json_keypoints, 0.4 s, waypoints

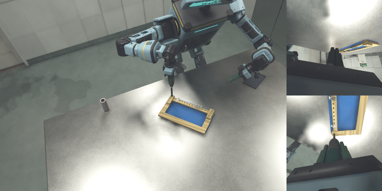R 404 -362 193, 1 0 -100, 76 -66 1, 36. L 484 25 85, -24 -72 -65, 83 -50 24, 2. Base. Camera 1320 -745 1197, -65 14 -75, 33 93 -12
{"right": {"points": [402.3, -361.9, 312.5, 382.6, -343.4, 192.3, 424.9, -380.1, 192.8]}, "left": {"points": [513.0, 111.2, 163.5, 492.8, 19.4, 88.1, 474.6, 30.3, 82.9]}, "base": [0.0, 0.0, 0.000]}

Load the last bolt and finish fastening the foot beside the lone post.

{"right": {"points": [402.1, -362.0, 313.6, 396.0, -355.2, 193.5, 411.1, -368.3, 193.7]}, "left": {"points": [525.2, 33.3, 140.1, 495.0, -75.9, 99.3, 476.1, -68.3, 97.9]}, "base": [-0.1, -0.2, 0.000]}
